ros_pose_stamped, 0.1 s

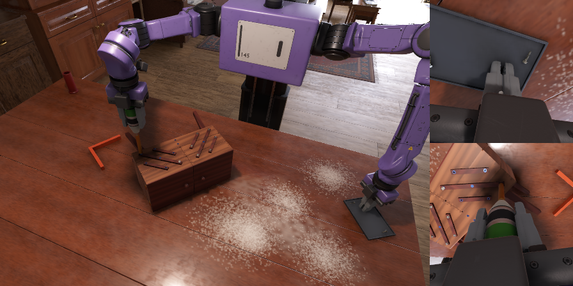R 590 -247 290, 0 -1 -100, 26 -96 1, 37. L 390 484 15, 1 -2 -100, -77 -64 0, 5. Base. Camera 1066 182 785, -68 -25 -69, -38 93 3
right_pose: {position: {x: 0.5897, y: -0.2469, z: 0.2904}, orientation: {x: 0.991, y: 0.132, z: 0.002, w: 0.004}}
right_gripper: {position: 0.0367}
left_pose: {position: {x: 0.3903, y: 0.4840, z: 0.0153}, orientation: {x: 0.905, y: -0.425, z: 0.010, w: 0.005}}
left_gripper: {position: 0.0048}
base: {forward: 0.0000, left: 0.0000, turn_left: 0.000}

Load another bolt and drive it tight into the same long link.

right_pose: {position: {x: 0.5876, y: -0.2470, z: 0.2903}, orientation: {x: 0.991, y: 0.132, z: 0.002, w: 0.003}}
right_gripper: {position: 0.0270}
left_pose: {position: {x: 0.3880, y: 0.4861, z: 0.0151}, orientation: {x: 0.905, y: -0.425, z: 0.011, w: 0.005}}
left_gripper: {position: 0.0074}
